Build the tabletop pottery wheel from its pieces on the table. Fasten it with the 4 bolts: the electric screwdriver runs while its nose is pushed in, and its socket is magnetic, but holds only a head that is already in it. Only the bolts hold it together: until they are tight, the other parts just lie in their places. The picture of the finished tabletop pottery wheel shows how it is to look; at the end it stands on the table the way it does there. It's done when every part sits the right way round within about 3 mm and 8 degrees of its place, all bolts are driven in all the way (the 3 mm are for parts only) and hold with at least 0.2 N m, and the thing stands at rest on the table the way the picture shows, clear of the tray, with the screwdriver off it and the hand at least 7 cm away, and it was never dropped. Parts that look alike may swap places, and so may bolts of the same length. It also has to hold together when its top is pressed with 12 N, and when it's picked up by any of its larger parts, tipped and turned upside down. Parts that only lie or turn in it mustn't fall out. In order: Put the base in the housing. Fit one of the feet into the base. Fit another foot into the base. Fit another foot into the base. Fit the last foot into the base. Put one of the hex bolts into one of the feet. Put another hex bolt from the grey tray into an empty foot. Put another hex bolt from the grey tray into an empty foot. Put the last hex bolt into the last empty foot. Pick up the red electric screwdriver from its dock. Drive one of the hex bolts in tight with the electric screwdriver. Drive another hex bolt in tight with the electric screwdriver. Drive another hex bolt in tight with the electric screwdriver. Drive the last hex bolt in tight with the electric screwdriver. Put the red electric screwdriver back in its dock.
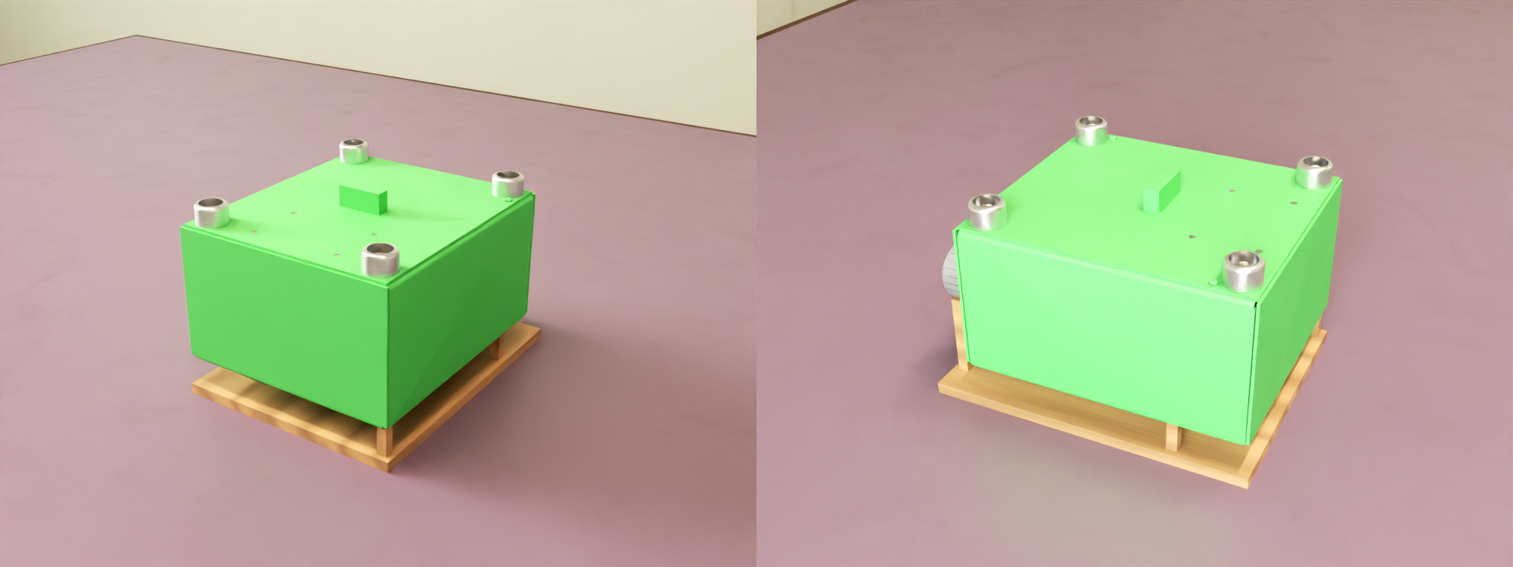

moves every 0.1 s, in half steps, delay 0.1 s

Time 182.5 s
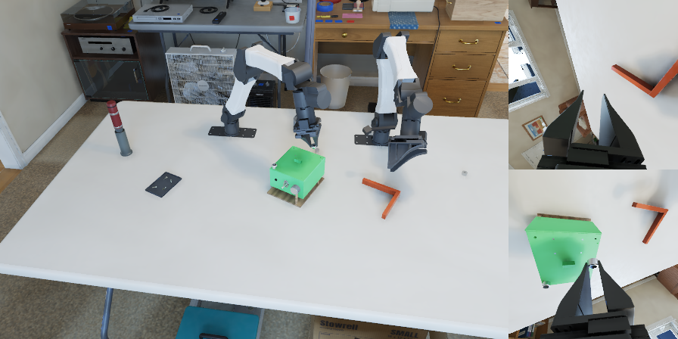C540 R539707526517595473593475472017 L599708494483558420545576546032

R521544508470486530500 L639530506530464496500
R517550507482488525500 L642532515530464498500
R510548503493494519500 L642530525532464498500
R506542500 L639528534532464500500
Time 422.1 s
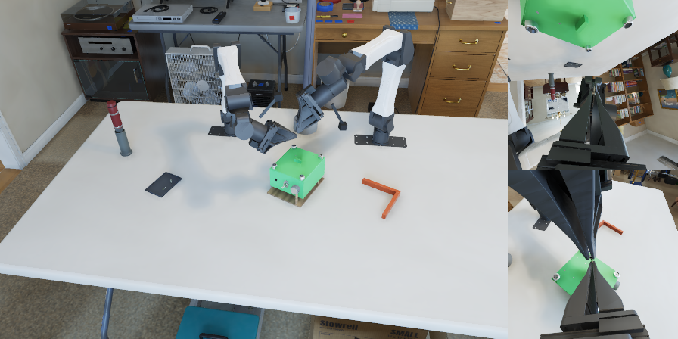C540 R522690519586551499509484402002 L522685522418551474509467406006

R500498498498500500513 L498500498500500500500
R496498494500500500500 L498498498
L500496498
hold
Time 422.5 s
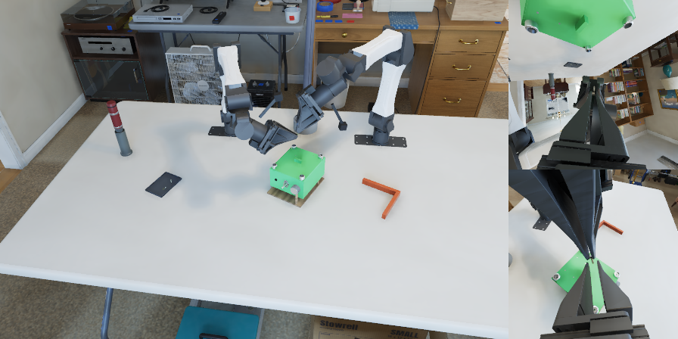C540 R521690519586552499509484402015 L522685521418551474510467406006

hold
R498498494
R483492493500502498500
R463484493498502498500 L500494502
R432484499482498507500 L505480510498504500500
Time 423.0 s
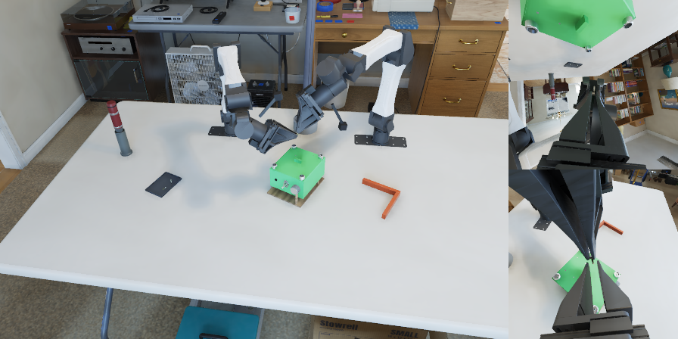C540 R521689518586552499509484402015 L522685521418551474510467406006

R406490507467494518500 L510472521500508496500
R389516514456490529500 L503502540504520480500
R383538519451484536500 L494544561511532463500
R381544519449480540500 L484580575514542451500
